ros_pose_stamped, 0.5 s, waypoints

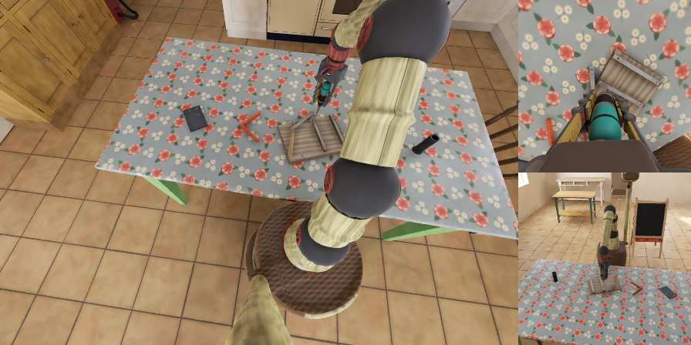R 567 -298 942, 0 -2 -100, -89 -45 1, 34. Base. Camera 34 169 1623, 38 -13 -92, -31 -95 0
pose: {position: {x: 0.5665, y: -0.2976, z: 0.9416}, orientation: {x: 0.853, y: -0.523, z: 0.004, w: 0.008}}
gripper: {position: 0.0336}
base: {forward: 0.0000, left: 0.0000, turn_left: 0.000}

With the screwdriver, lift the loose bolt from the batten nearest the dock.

pose: {position: {x: 0.5733, y: -0.3030, z: 0.9434}, orientation: {x: 0.963, y: -0.270, z: 0.004, w: 0.005}}
gripper: {position: 0.0000}
base: {forward: -0.0001, left: -0.0001, turn_left: 0.000}
